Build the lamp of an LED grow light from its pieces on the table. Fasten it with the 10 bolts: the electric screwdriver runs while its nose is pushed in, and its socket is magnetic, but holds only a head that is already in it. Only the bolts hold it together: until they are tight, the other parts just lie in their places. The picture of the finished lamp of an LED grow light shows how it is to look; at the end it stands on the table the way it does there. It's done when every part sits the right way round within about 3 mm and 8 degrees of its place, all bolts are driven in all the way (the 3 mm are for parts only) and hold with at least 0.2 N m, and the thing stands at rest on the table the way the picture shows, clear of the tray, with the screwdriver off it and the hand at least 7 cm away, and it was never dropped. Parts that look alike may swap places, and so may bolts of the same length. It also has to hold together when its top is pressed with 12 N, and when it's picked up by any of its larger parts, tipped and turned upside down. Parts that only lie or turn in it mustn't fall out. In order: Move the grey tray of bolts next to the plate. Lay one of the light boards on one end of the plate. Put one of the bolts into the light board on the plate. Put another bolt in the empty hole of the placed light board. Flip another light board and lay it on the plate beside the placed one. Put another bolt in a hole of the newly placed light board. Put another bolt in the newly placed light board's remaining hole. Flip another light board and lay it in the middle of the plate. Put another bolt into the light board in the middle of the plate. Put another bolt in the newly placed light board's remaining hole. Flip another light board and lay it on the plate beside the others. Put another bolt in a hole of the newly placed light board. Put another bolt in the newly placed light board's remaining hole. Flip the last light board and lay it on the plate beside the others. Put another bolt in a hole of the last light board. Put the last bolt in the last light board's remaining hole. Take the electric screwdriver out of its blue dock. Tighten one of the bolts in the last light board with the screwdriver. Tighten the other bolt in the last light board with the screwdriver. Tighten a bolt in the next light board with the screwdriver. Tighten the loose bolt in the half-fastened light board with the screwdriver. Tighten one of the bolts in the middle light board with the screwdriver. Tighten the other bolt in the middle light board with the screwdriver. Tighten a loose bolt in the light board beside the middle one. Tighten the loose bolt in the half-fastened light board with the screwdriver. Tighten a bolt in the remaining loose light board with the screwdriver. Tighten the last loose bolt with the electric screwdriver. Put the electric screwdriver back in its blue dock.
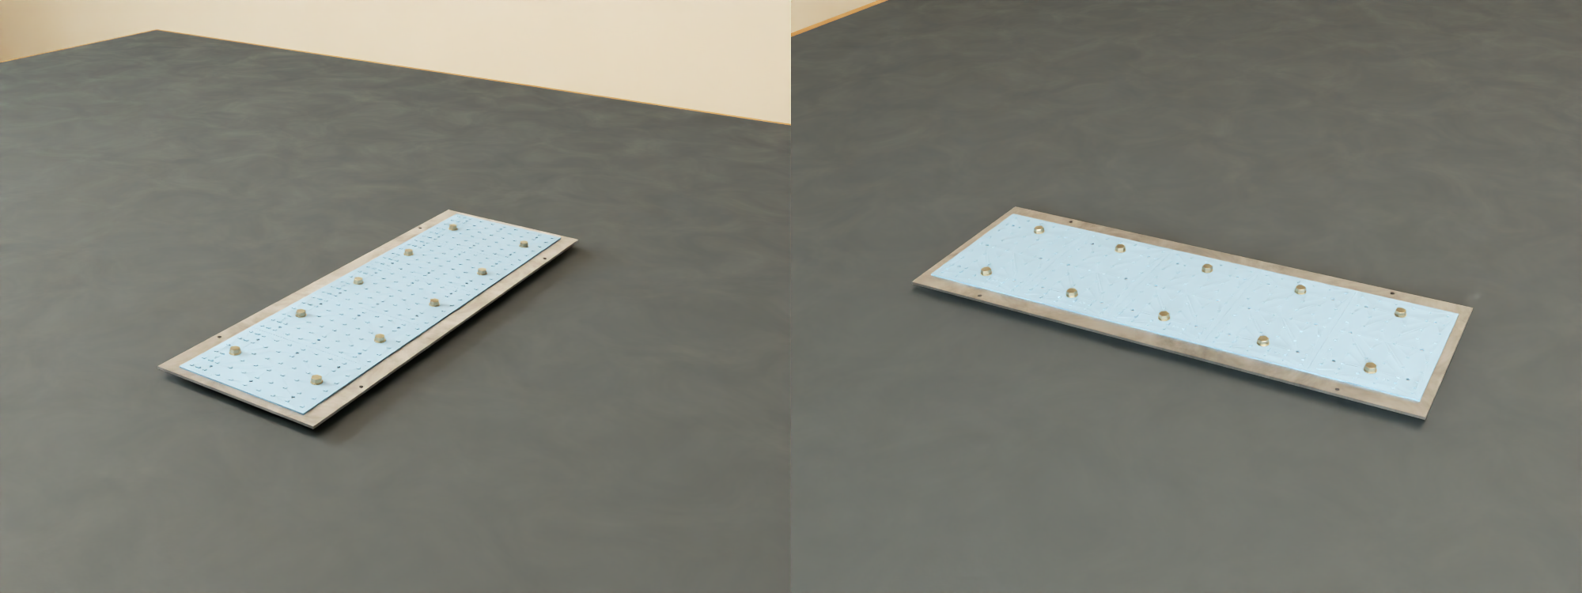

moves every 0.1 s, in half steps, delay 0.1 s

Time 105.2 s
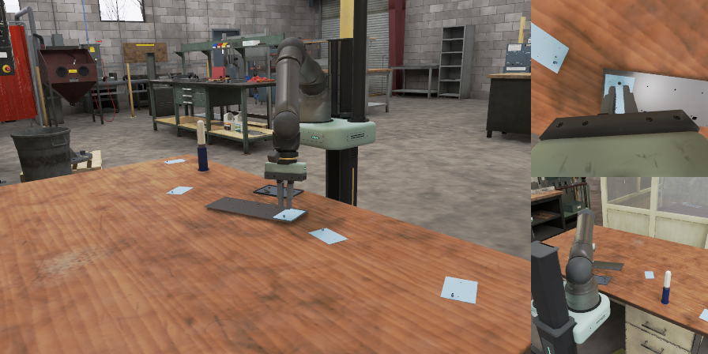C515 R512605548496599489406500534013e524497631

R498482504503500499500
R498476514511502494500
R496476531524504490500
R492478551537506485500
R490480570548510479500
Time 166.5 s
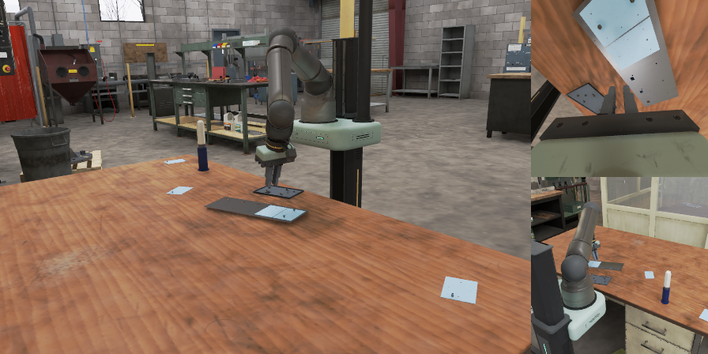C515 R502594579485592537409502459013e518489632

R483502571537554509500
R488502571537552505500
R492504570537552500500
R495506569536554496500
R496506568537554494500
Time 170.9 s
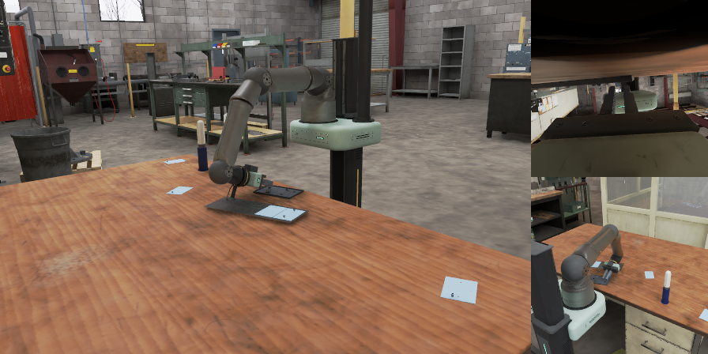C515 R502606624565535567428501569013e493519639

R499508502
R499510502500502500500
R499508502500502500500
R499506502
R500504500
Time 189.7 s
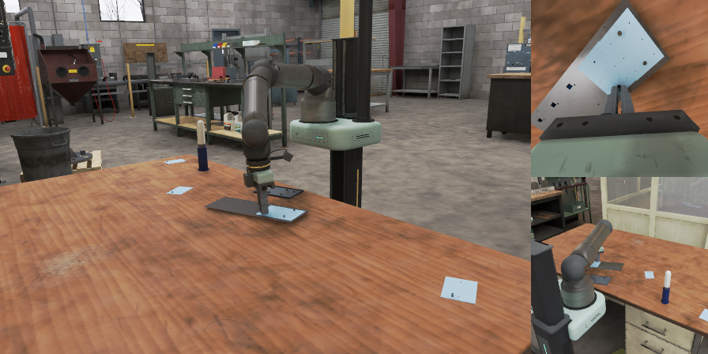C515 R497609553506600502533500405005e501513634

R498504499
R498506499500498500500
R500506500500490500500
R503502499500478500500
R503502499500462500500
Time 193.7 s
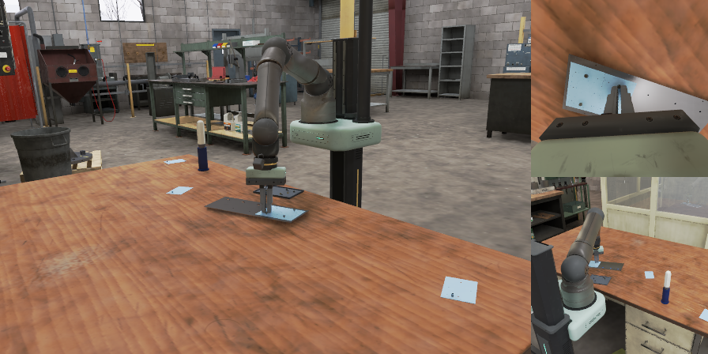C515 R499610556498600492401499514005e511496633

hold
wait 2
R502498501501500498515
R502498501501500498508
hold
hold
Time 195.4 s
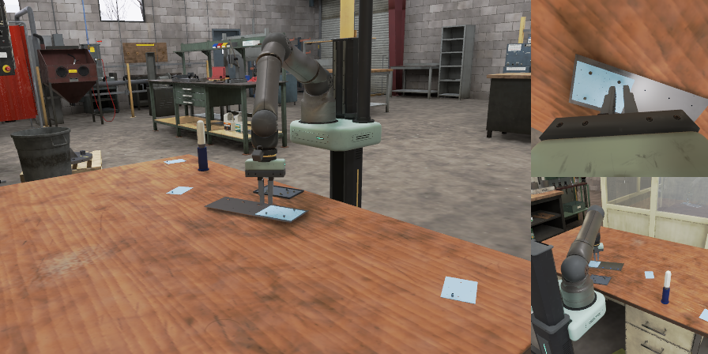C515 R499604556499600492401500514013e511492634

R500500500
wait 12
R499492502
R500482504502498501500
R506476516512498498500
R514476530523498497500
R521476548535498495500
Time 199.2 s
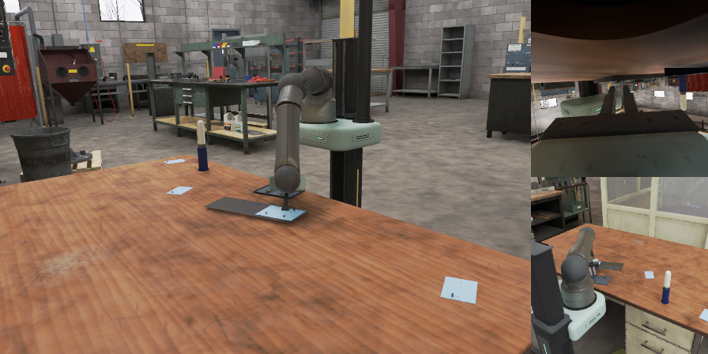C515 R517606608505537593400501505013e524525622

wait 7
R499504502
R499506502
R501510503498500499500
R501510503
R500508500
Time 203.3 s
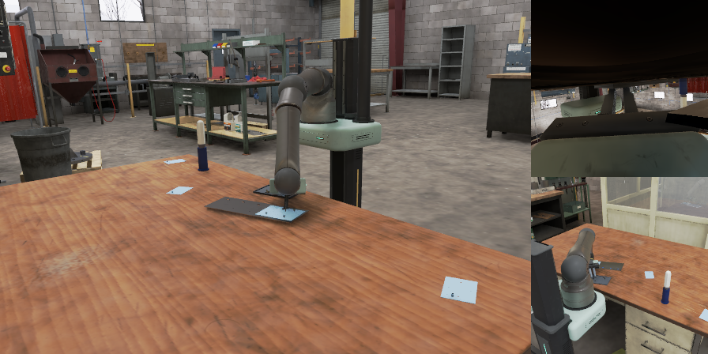C515 R517609608505538592400501505013e524527622

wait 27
R499502502
hold
hold
hold
hold
hold
hold
hold
hold
hold
hold
hold
hold
hold
hold
hold
R502500501
R503500499
hold
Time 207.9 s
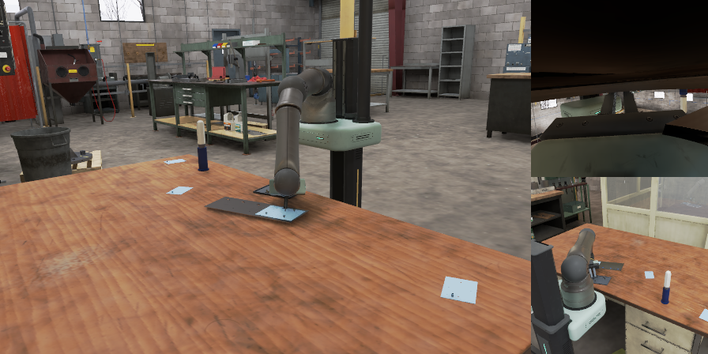C515 R517609609505538592400501505013e524527622

hold
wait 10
R500500500500502500497
hold
R500500500500500500497
hold
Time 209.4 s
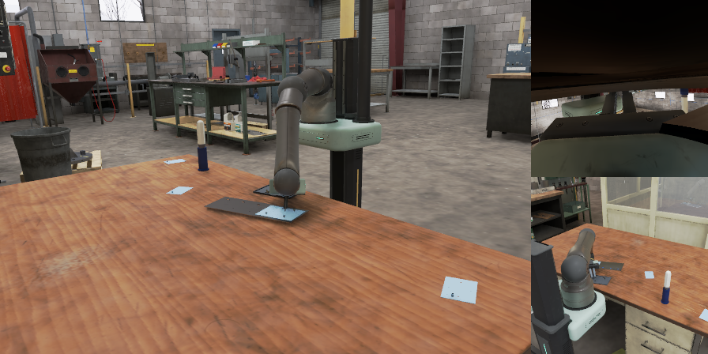C515 R517609608506538592400501506006e523527622

hold
hold
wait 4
R500500500500500500506
hold
hold
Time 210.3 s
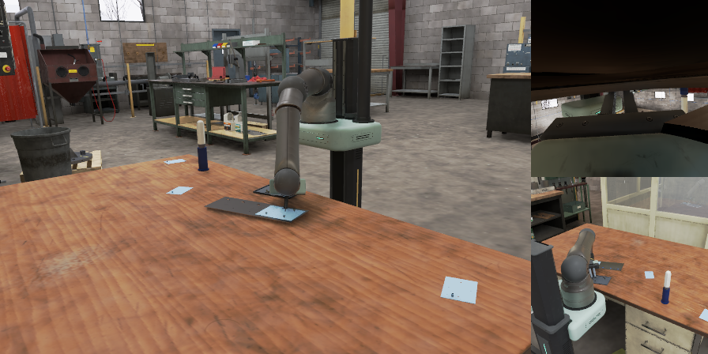C515 R517609608505538592400501505012e523527622

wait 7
R498500499500500500497
hold
R500500500500500500497
hold
hold
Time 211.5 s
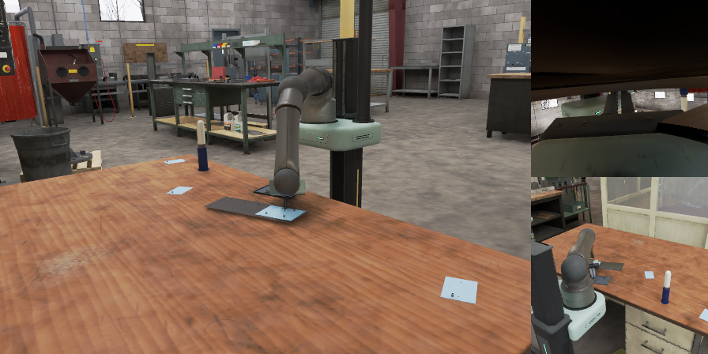C515 R517609608505538592400501505005e523527622

hold
hold
hold
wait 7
R500500500500500500497
R502498501
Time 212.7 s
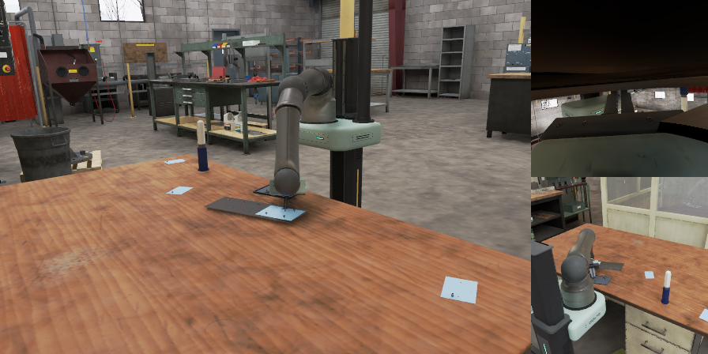C515 R517609608505538592400501505005e523527622

R502494501
R502486501500500500504
R500478500
R499468497496500500500
R498462495491498501500
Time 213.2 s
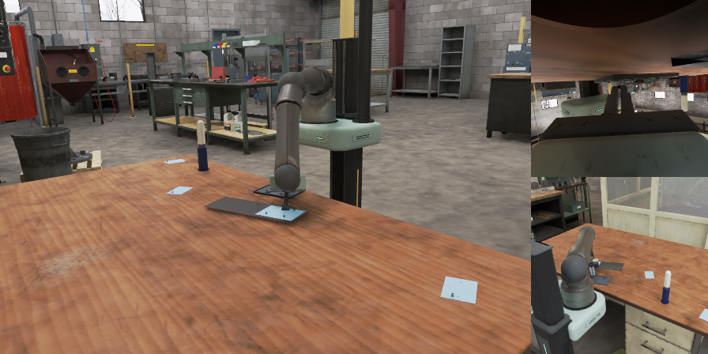C515 R517604608505539592400501505005e523521622

R497464486480496500500
R495472476468492500500e487418516
R488480467452488500500
R483490458442486498500
R483494452443480496500
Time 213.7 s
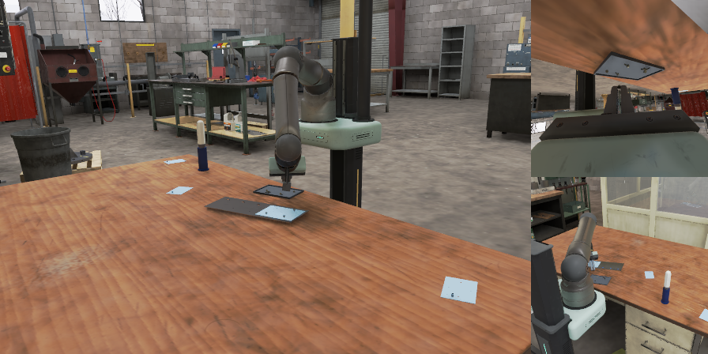C515 R515598601498569572400502495005e520498627

R482494449447472493500
R483496447452460491500
R482498449459452489500
R486500451466448488500
R485500453471446486500
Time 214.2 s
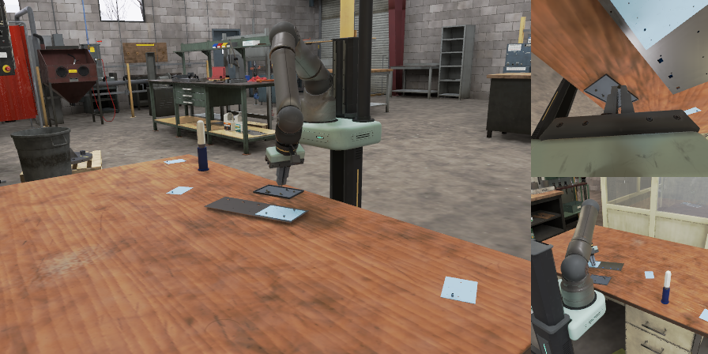C515 R510597587486593533410502456005e517482635

R487500458476442484500
R488502462480440485500
R490502466483440484500
R492502466485438483500
R493502471490438483500
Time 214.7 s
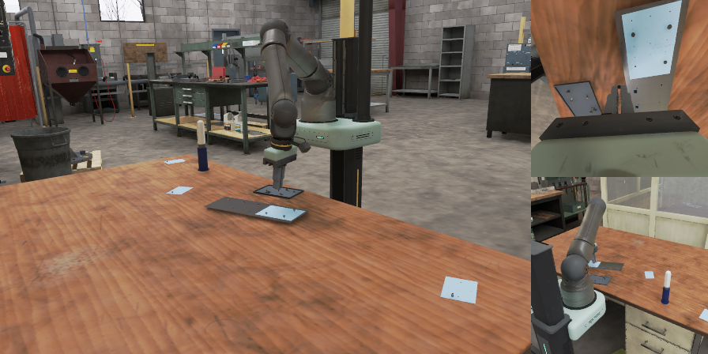C515 R507598576490599508450502413005e508482641

R492504473494438484500e452534517
R493506475496436483500
R496506479498436484500
R497506481497440486500
R497508481497446486500
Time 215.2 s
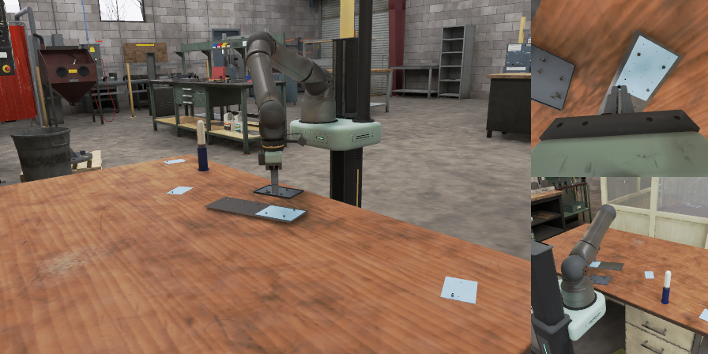C515 R505599569503600502509502400005e496492644

R498514484498458488500
R500522489499470493500
R500524494499484497500
R499524497
R500518500500498500500
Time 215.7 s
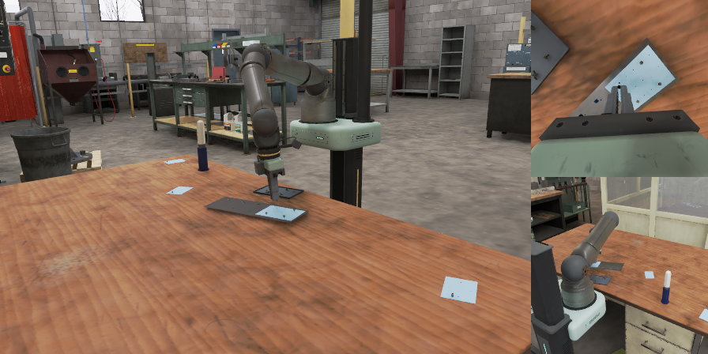C515 R505605566509600503532500405005e494501643

R502514501
hold
hold
hold
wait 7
R498504499
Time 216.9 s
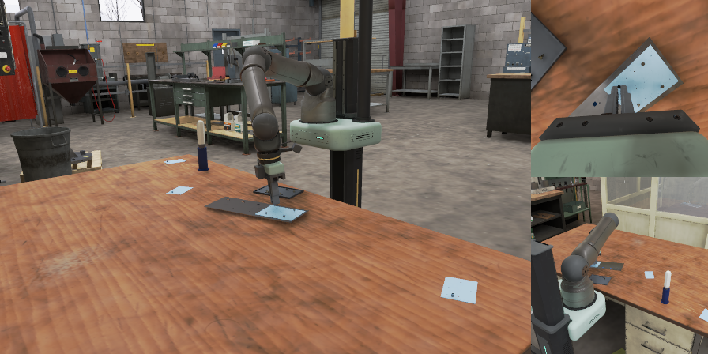C515 R505606566509600503533500406005e494502642

R497506501
R497506501
R497506501
R500506500
hold
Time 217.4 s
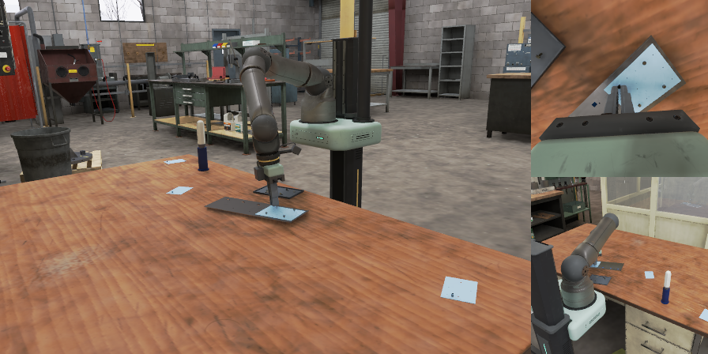C515 R505608566509600503533500406005e494503642

R502502501
R500504500
R500506500
hold
R500504500
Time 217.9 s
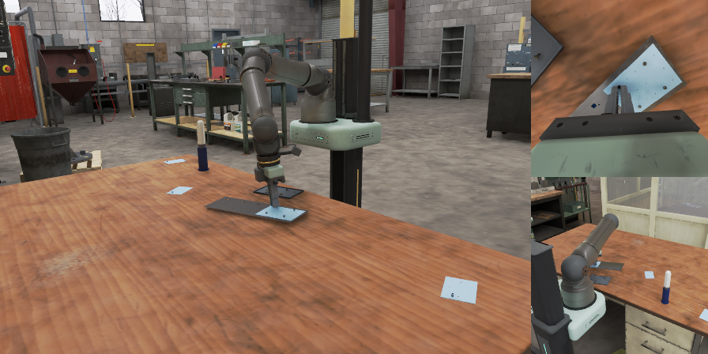C515 R505609566509600503533500406005e494503642

R500502500
hold
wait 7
R500502500
R500504500
R500506500
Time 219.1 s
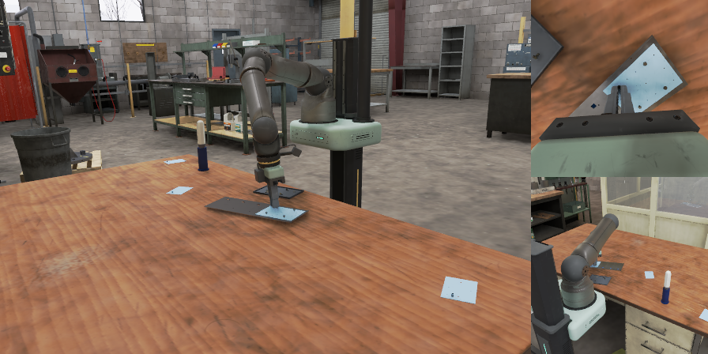C515 R505609566509600503533500406005e494504642

R500506500500496500500
R501506498500484500500
R503506499500470500500
R503504499500454500500
R503504499500444500500
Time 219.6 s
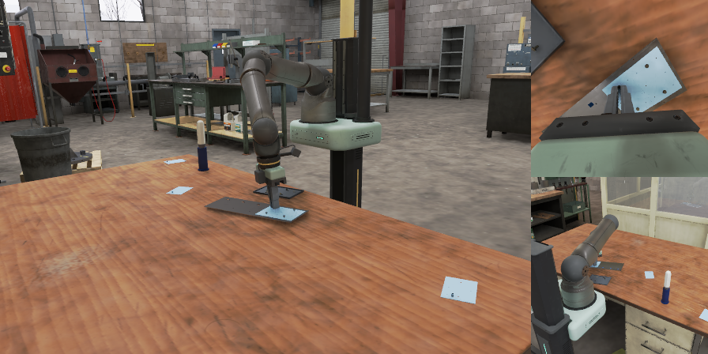C515 R505610566508600504549500413005e494506641

R503504499500442500500
R503504499500446500500
R503504499502456501500
R503504499502476501500
R503504499500502500500e495506502
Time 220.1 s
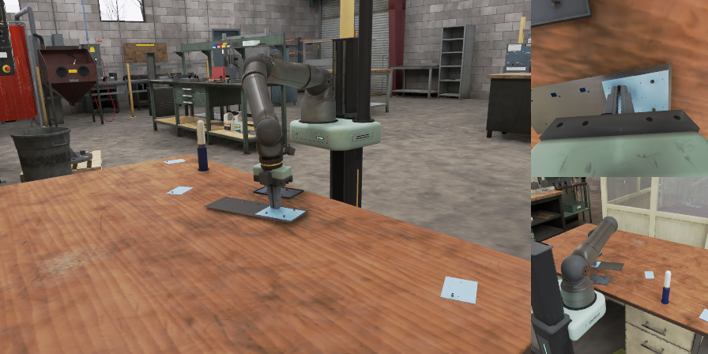C515 R505610565505600509583501444005e495508639

R502502501498526499500
R499502502498546499500
R498502504500556500500
R498502504501558498500
R499502502501558498500
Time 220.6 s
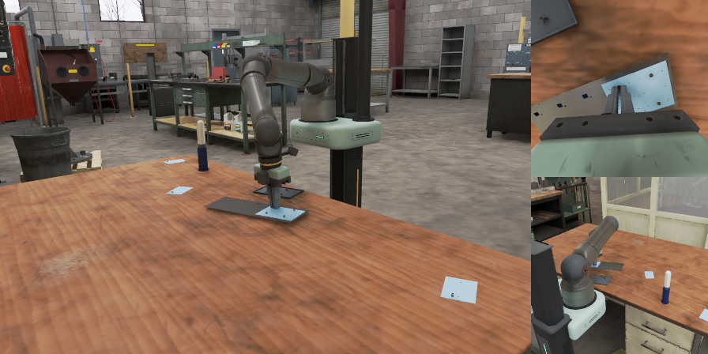C515 R505610566507600505558500419005e493506641

R501502503500558500500
R501502503500558500500
R503502503500558500500
R502502505500558500500
R502504505501558498500
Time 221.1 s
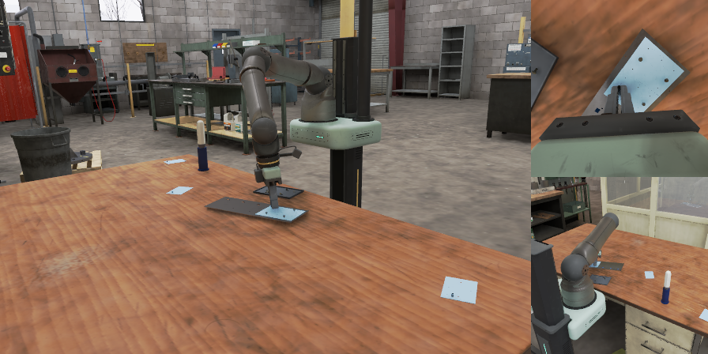C515 R505610567509600500505499400005e494500642

R502502505501558498500
R503502503501556498500e508484501
R504502502501556498500
R506502502500558500500
R506502502502558501500
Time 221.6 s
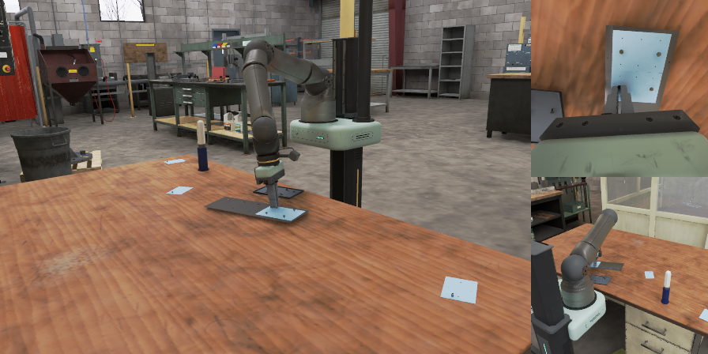C515 R505610568508599494451499413005e497494642

R506502502501558498500
R506502502501558498500
R504502502501556498500
R504502502501556498500
R504502502500558500500
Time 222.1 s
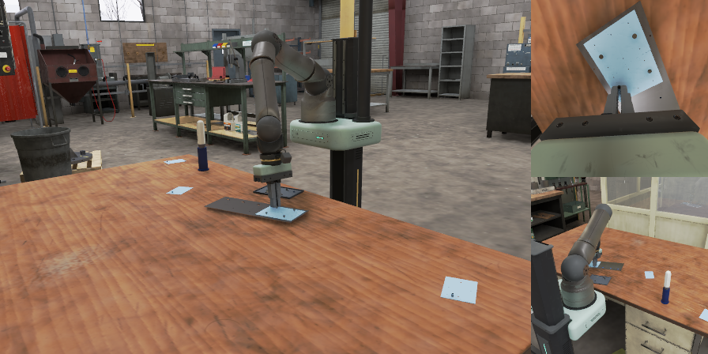C515 R506610568504599490412499453005e504488640

R504502500500558500500
R504502500501558498500
R503504499501552498500
R503504499500540500500
R502502501500528500500
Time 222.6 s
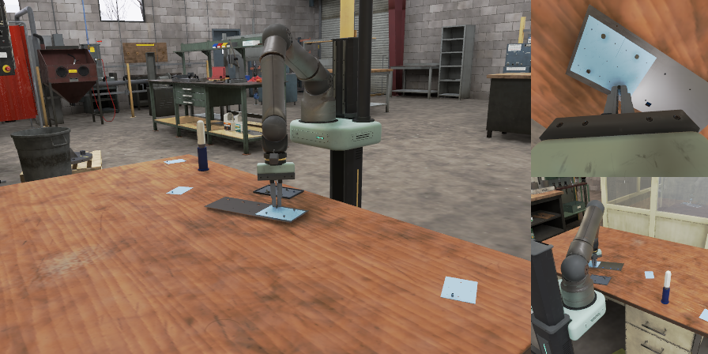C515 R507610568499599490400499504005e514484636

R502500501
R502498501500502500500
hold
hold
hold
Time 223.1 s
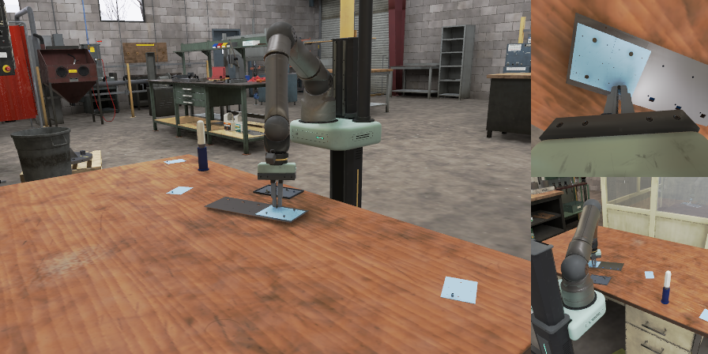C515 R507610568497599489401499514005e515484636

hold
hold
R502498501500500500514
R502498501500500500508
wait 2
R498498499
R498494499
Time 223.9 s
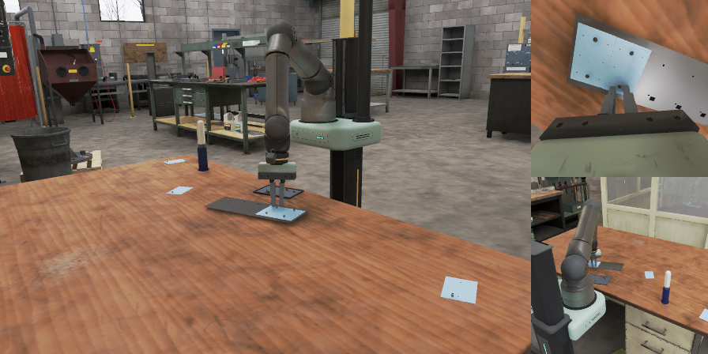C515 R507609568497599489401499514013e515483636

R501486498
R501480498
R500480500
R499484502
R500488500
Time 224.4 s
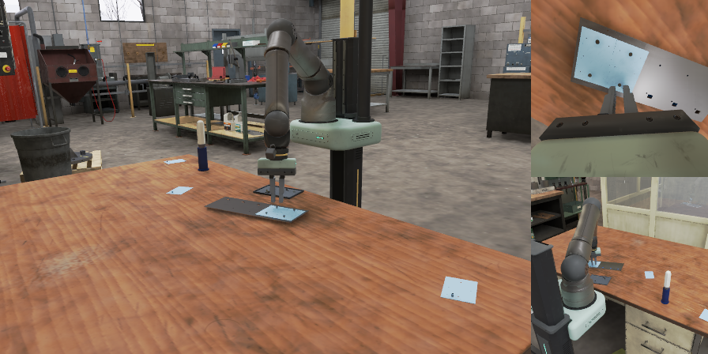C515 R507605568497599489401499514013e516480637

hold
hold
hold
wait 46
R499496502500500500540
R498488504501500498540
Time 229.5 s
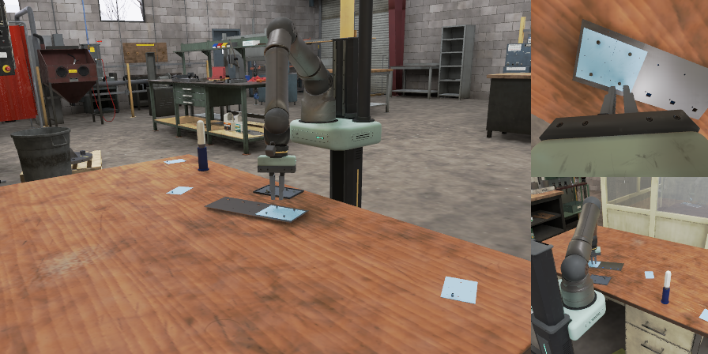C515 R507604568497599489401499514024e516480638

R492480508501506498540
R480476516500514500540
R468472526502522501540e490476524
R450472536503532499500
R438476546503540497500
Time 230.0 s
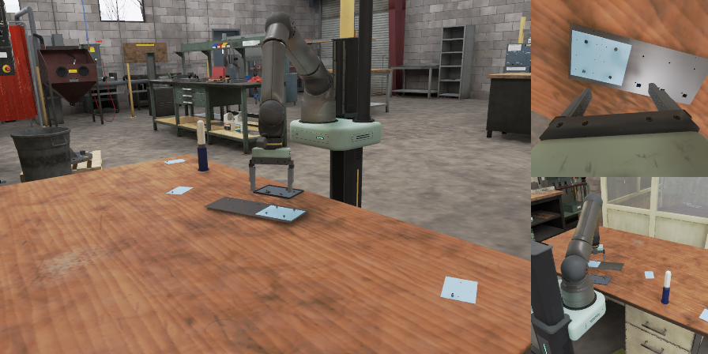C515 R500597574496600491405499531104e513474643

R431484551503544497500
R428490554503546499500
R425488555503546499500
R428488554503546497500
R426492558503548497500
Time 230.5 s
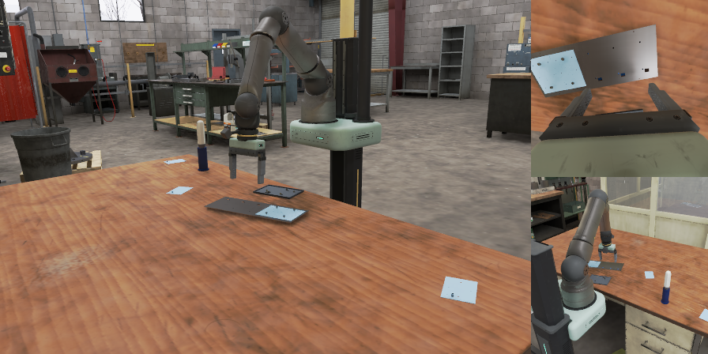C515 R480593589496600495427500569104e508469650

R424494557503548499500
R427494556503546499500
R427496556502546496500
R427496556502548496500
R426498554501548498500
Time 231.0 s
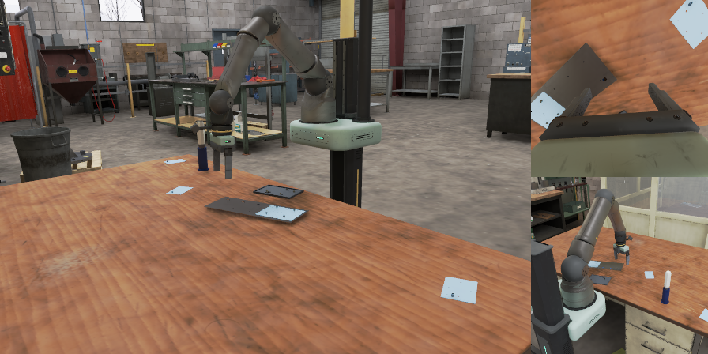C515 R459592605497600499466500594104e502469656

R428500553501546498500
R428502553502546496500
R428504553500548496500
R431508551499546497500
R434510549501542498500
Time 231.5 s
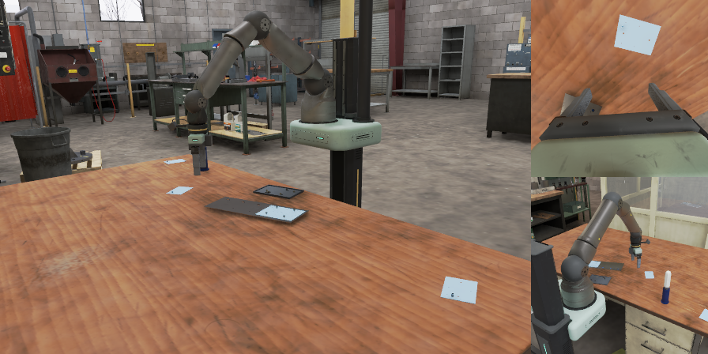C515 R439593620500600500511500599104e493473661

R443516537501534498500
R456522527501526498500
R473528519500516500500
R487532510500508500500
R497528503
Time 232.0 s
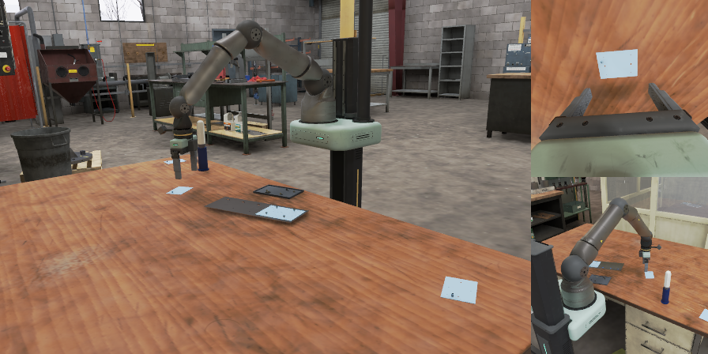C515 R429599627502600501533499594104e487481662

R498516499
R498508499
hold
hold
hold
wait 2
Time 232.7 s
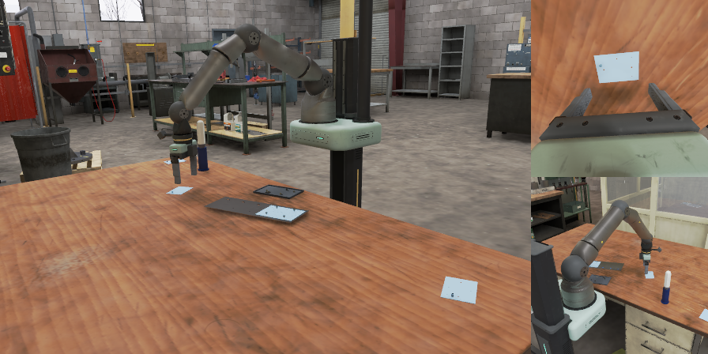C515 R428602626502600501533499594104e486482662

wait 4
R500500500500500500495
R501506498
R501514498
R501526498497500501500
R499536497
R498536499
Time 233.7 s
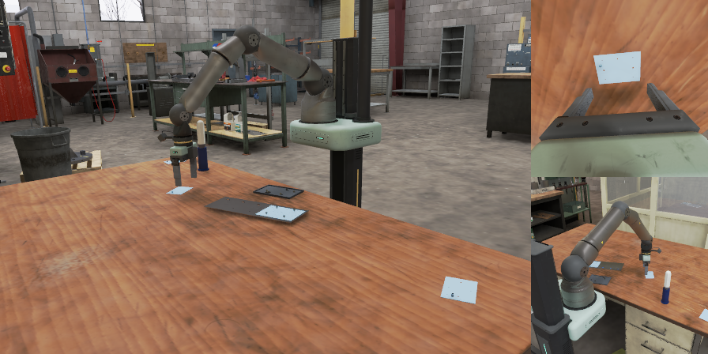C515 R428606626501600500533500594099e484486661

R498530499
R500524500
R503516499
R503510499
hold
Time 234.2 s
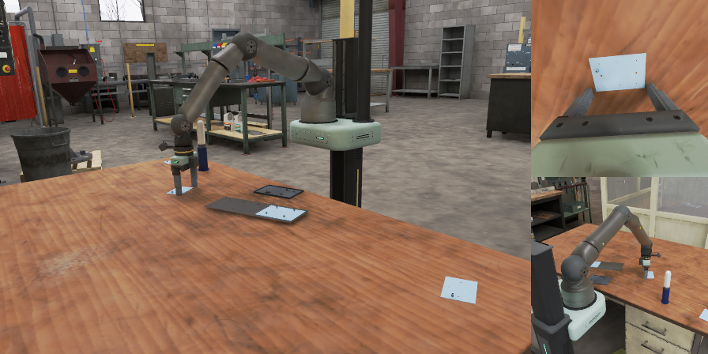C515 R428613626501600500533500594099e483490660

R498504499
hold
hold
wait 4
R500504500498500499496
hold
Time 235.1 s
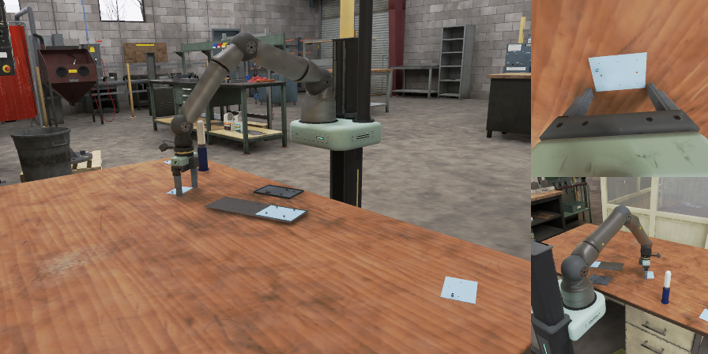C515 R428613626501600500533500594095e483490660

R500504500500500500496
hold
R500504500500500500496
hold
R500504500500500500496
